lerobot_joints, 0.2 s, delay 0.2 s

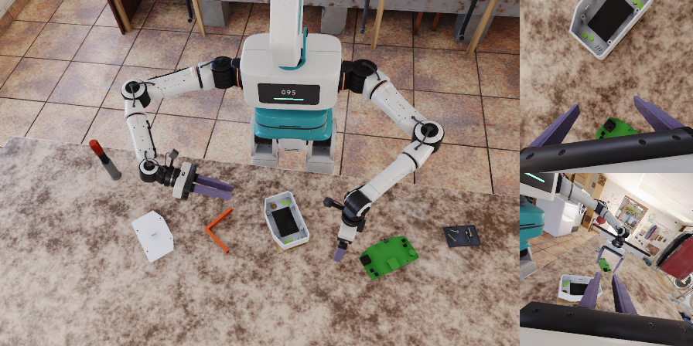R joints 95 70 -103 95 -14 60 -110, 466 -172 1049, 6 95 -30, 95 4 32, 27. L joints 89 41 -99 89 -89 76 -57, 522 209 856, 4 -7 -100, -97 24 -6, 128. Torso joints 342. Base. Camera 1091 85 2176, -53 -12 -84, -11 99 -7
{"right_j1.pos": 94.6, "right_j2.pos": 70.2, "right_j3.pos": -102.9, "right_j4.pos": 95.4, "right_j5.pos": -14.2, "right_j6.pos": 60.2, "right_j7.pos": -110.2, "right_grip.pos": 21, "left_j1.pos": 89.4, "left_j2.pos": 41.5, "left_j3.pos": -98.8, "left_j4.pos": 88.6, "left_j5.pos": -89.1, "left_j6.pos": 76.2, "left_j7.pos": -57.1, "left_grip.pos": 100, "t1.pos": 342.2, "forward.pos": 0.0, "left.pos": 0.0, "turn_left.pos": 0.0}

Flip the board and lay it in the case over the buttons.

{"right_j1.pos": 98.8, "right_j2.pos": 66.1, "right_j3.pos": -102.9, "right_j4.pos": 95.5, "right_j5.pos": -22.4, "right_j6.pos": 61.6, "right_j7.pos": -107.4, "right_grip.pos": 21, "left_j1.pos": 87.5, "left_j2.pos": 49.1, "left_j3.pos": -97.8, "left_j4.pos": 86.7, "left_j5.pos": -88.2, "left_j6.pos": 73.7, "left_j7.pos": -49.8, "left_grip.pos": 100, "t1.pos": 341.9, "forward.pos": 0.0, "left.pos": 0.0, "turn_left.pos": 0.0}
